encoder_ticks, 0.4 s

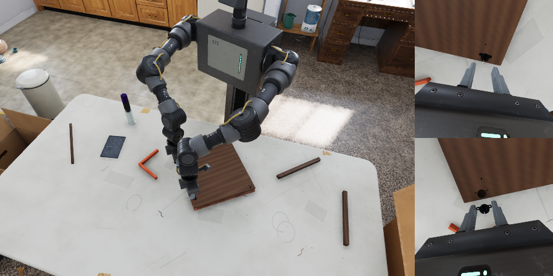R joints 91 -8 -124 74 -57 10 -152, 529 3 71, 0 0 -100, 55 83 0, 34. L joints 87 10 -113 55 -68 10 105, 634 178 88, 0 0 -100, 54 84 0, 36. Torso joints 760. Base. Camera 1070 586 1166, -52 -38 -76, -60 80 1
3083,1962,634,2885,1403,2162,314,34,3033,2162,762,2679,1270,2166,3247,36,760,0,0,2048

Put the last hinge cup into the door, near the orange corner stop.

3077,1956,635,2894,1404,2150,324,26,3033,2162,763,2679,1270,2165,3247,36,760,0,0,2048
